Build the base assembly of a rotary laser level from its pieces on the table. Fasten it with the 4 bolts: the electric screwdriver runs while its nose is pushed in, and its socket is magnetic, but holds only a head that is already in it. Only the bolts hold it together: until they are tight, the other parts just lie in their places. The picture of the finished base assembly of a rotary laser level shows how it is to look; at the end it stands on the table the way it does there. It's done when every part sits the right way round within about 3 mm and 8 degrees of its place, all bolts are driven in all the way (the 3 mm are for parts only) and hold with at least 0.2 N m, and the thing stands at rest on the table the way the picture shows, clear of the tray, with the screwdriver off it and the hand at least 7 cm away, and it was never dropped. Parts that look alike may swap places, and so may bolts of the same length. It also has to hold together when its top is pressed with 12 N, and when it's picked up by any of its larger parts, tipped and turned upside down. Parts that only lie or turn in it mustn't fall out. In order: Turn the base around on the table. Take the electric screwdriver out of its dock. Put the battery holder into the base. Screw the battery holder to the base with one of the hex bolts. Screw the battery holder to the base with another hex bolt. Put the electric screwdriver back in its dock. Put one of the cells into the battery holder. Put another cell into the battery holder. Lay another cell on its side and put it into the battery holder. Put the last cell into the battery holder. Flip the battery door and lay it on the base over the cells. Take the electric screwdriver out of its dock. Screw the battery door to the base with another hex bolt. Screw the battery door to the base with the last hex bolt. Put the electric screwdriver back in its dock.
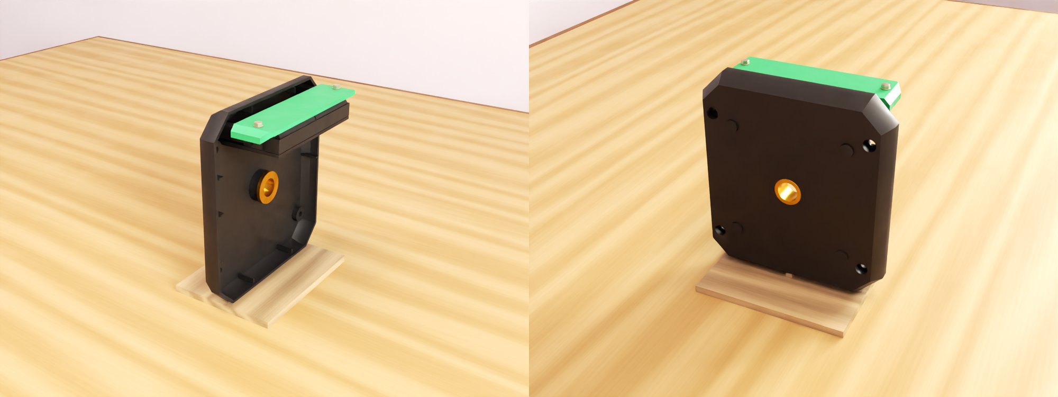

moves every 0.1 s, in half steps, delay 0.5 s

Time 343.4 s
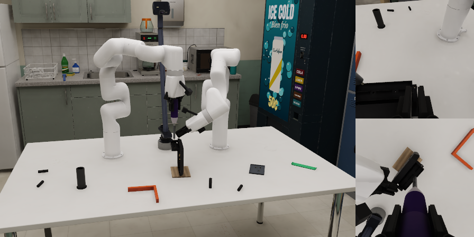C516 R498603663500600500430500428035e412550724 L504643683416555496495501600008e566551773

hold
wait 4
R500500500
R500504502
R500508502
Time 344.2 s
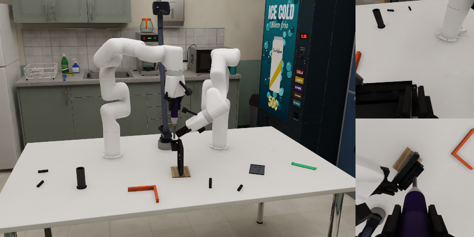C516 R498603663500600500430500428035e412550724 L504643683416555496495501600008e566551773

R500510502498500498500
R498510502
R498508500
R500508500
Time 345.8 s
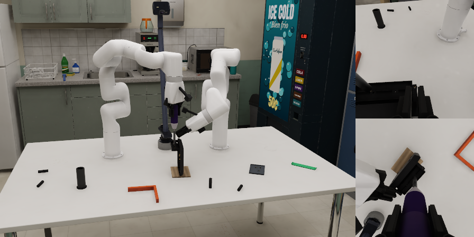C516 R498610664501600500430500428035e411550726 L504643683416555496495501600008e566551773

R500502500
R500502500
R500504500
R500504500
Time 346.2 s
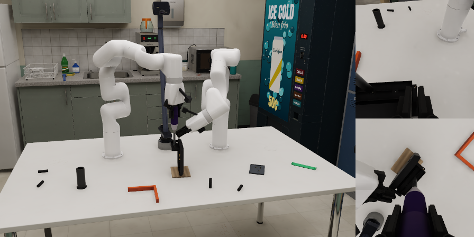C516 R498612664501600500430500428035e411550726 L504643683416555496495501600008e566551773

R500504500
R500502500
R500502500
R500502500
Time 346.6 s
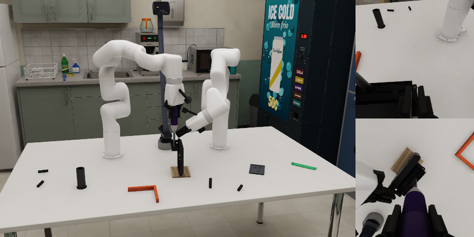C516 R498613664500600500430500428035e410550726 L504643683416555496495501600008e566551773

R500500500
hold
hold
hold
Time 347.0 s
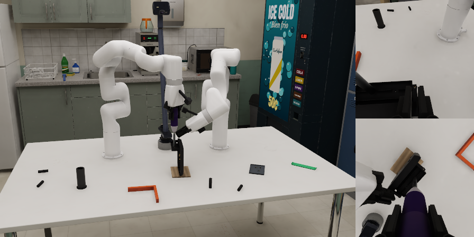C516 R498614664500600500430500428035e410550726 L504643683416555496495501600008e566551773

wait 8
R500504500 L500504500
R500506500 L500508500
L500512502
R500508500 L500510502
L500510500
L500514500
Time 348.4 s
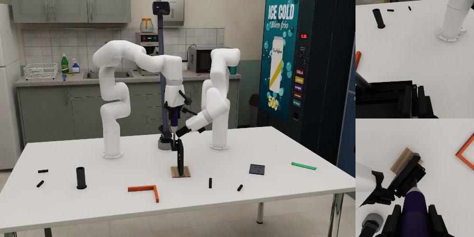C516 R498614664500600500430500428035e410550726 L504643683416555496495501600008e566551773

R500508500
L499512504
hold
R500508500
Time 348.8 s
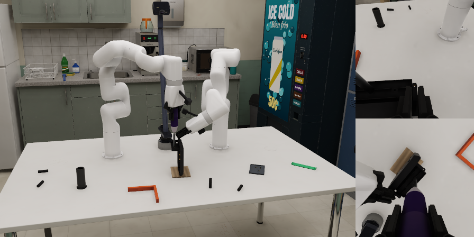C516 R498614664500600500430500428035e410550726 L504644683416555496495501600007e566550772

hold
L499510504
hold
R500508500
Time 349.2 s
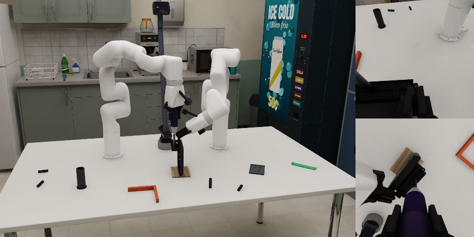C516 R498615664500600500430500428035e411550726 L504644683416554495495501600007e566550772

L499512504
R500508500
hold
hold
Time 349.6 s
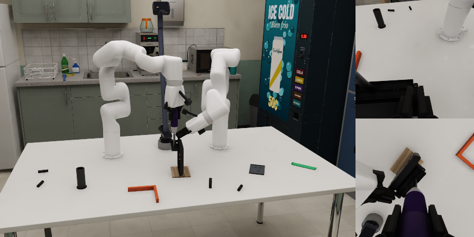C516 R498615664500600500430500428035e411550726 L504644683416554495495501600007e566550772

R498510502
L499510504
R500508500
hold
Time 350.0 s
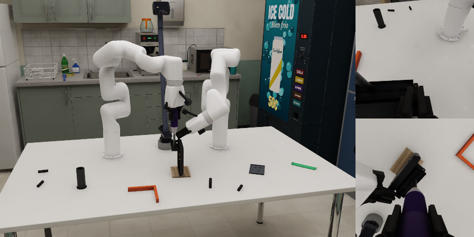C516 R498615664500600500430500428035e411550726 L504644683416554495495502600007e566550772

L499512504
hold
hold
hold
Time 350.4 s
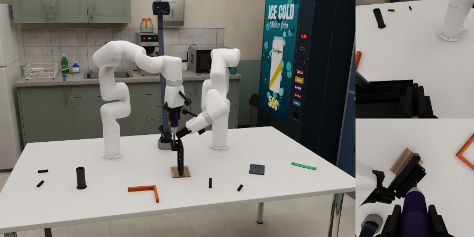C516 R498615664501600499430500428035e410550726 L504644683416554495495501600007e566550772

R500510502 L499510504
hold
hold
R500508500 L499512504
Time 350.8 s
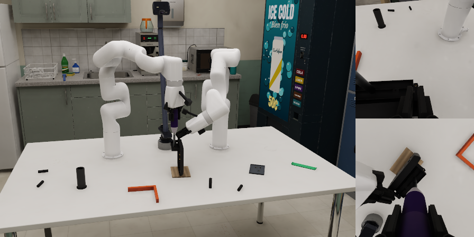C516 R498615664500600500430500428035e411550726 L504644683416554495495502600007e566550772

hold
hold
hold
hold
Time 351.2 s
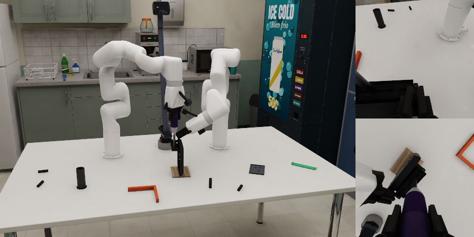C516 R498615664500600500430500428035e410550726 L504644683416554495495501600007e566550772

R498510500 L499510504
hold
hold
R500508500 L499512504
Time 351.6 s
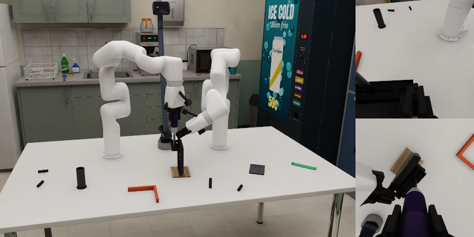C516 R498615664500600500430500428035e411550726 L504644683416554495495502600007e566550772

hold
hold
hold
L499510504
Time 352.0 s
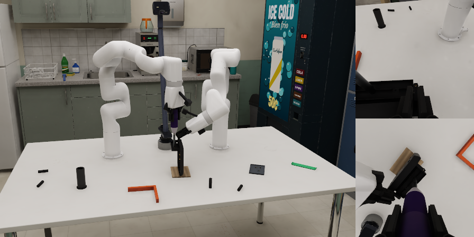C516 R498616664501600500430500428035e410550726 L504644683416554495495501600007e566550772

R500510500
hold
hold
hold
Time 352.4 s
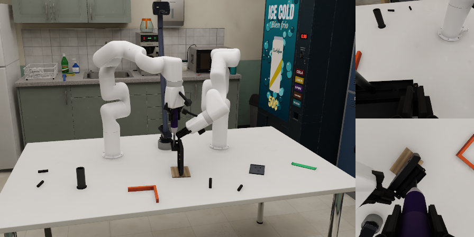C516 R498616664500600500430500428035e411550726 L504644683416554495495502600007e566550772

hold
hold
hold
hold
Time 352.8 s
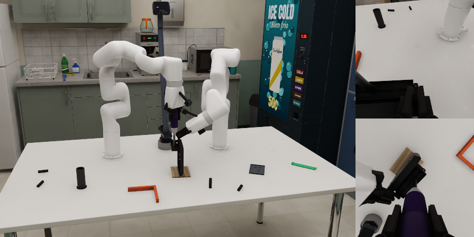C516 R498616664500600500431500428035e411550726 L504644683416554495495501600007e566550772

hold
L499512504
hold
hold
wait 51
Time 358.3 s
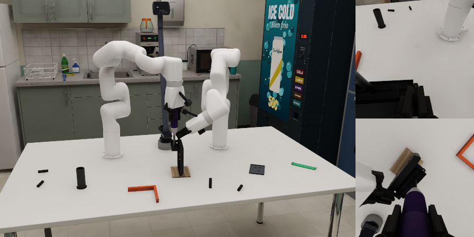C516 R498616664500600500430500428035e411550726 L504644683416554495495502600007e566550772

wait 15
R500508502
R498502502
R498498502
R500494500
R500490500
R500484500
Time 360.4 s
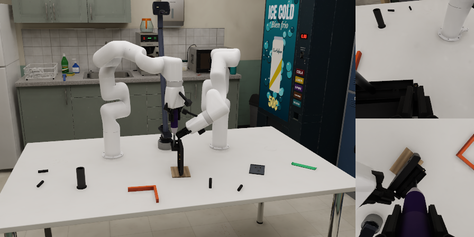C516 R498616664500600500430500428035e411550726 L504644683416554495495502600007e566550772

R500476500 L499510504
R500476500 L499506504
R500478498 L499500504
R500478498 L499492504
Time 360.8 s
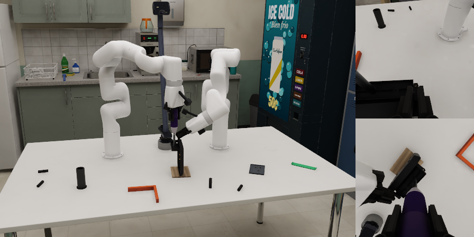C516 R498615664501600499430500428035e410550726 L504644683416554495495502600007e566550772

R502480500 L504480501502500498500
L513462496509496498500
L527458495520488494500
R500498500 L550480494535476489500
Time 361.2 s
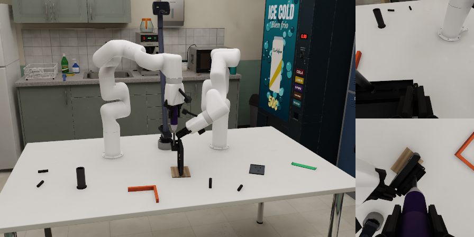C516 R498612664501600500430500428035e410550726 L504644683416554495495501600007e566550772

R500490500 L569512493546468485500
R505466505500498500500 L579526492550462484500
R515446517500494500500 L577528491548460483500
R536458542500486500500 L579532493546458483500
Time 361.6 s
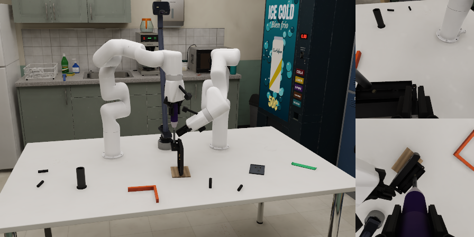C516 R498608664500600500430500428035e411550726 L505640683417555496494498600008e567551775

R555480562500480500500 L580534496546458483500
R558492569500478502500 L578532495546456483500
R555488562500478502500 L579528492545454480500
R550490555500480500500 L579528492541452480500
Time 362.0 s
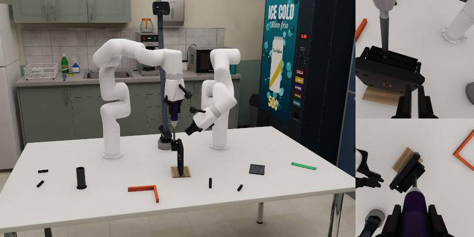C516 R499605664501600500431500428035e411550725 L518640682424565497470469590008e566551779

R541494547502484500500 L579530493538450481500
R535494540500488500500 L577532493537450481500
R524496531500490500500 L575532493535450480500
R513496519 L575530491535448480500
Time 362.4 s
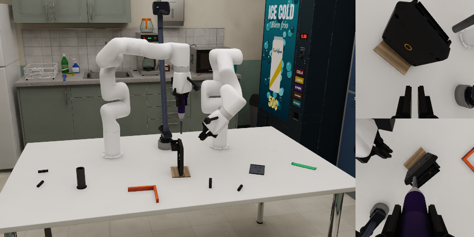C516 R509599676500600500441500420035e414551724 L536647681433575498439448560008e565551775

L578528489533446480500
R500498498 L577528491531444480500
L579530492527442479500
L579530493525442478500
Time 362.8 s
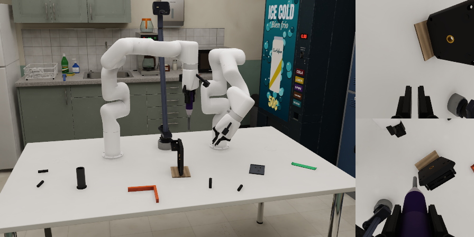C516 R518598686499600500451500413035e419551721 L554654679445584499417446516008e565550770

R500498500 L577528491522442480500
L580530490522440480500
L579530492521442478500
L575528493517442479500
